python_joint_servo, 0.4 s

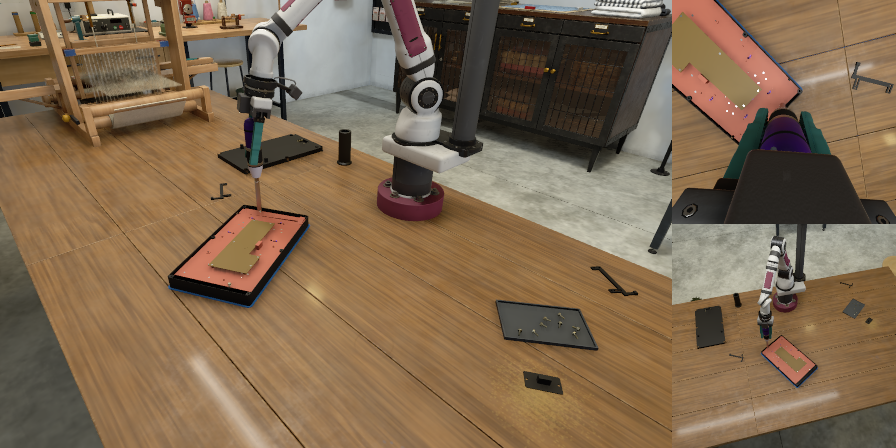R joints 31 17 115 -7 43 -26, 343 -193 167, 19 -7 -98, -33 -95 0, 35. Camera 803 615 538, -57 -64 -52, -75 66 1
arm.servo_j([0.537, 0.292, 2.007, -0.122, 0.742, -0.451])
arm.gripper.move(0.035)

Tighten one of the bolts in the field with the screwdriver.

arm.servo_j([0.542, 0.302, 2.010, -0.116, 0.732, -0.455])
arm.gripper.move(0.000)
